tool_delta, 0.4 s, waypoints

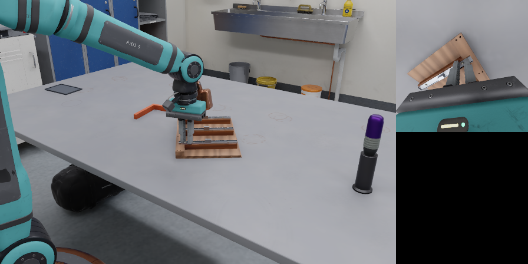R -39 485 1040, 0 100 -1, -94 0 34, 12. Base. Camera 526, 0 41 91, 100 1 0

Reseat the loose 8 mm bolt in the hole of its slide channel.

R500501500500500500494
